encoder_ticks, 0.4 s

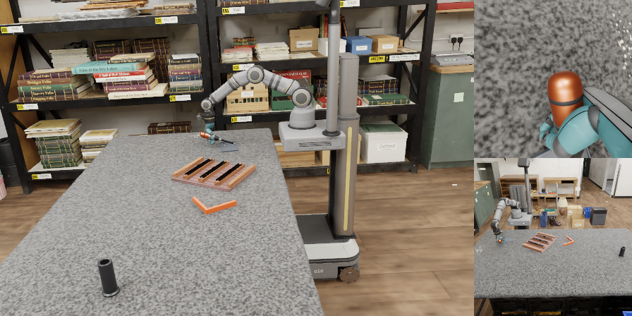R joints 13 56 3 69 1 57 46, 547 -53 25, -35 56 -75, 41 -63 -66, 0, tips 12 27 101, 17 34 102, 4 36 101. Torso joints 512. Base. Camera 358 2042 743, 3 -93 -36, -100 -1 -6
2194,2691,2078,2836,2064,2696,2566,0,12,27,101,17,34,102,4,36,101,512,0,0,2048

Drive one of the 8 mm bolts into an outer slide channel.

2195,2677,2078,2861,2065,2684,2565,0,15,37,98,14,21,95,4,36,101,512,0,0,2048
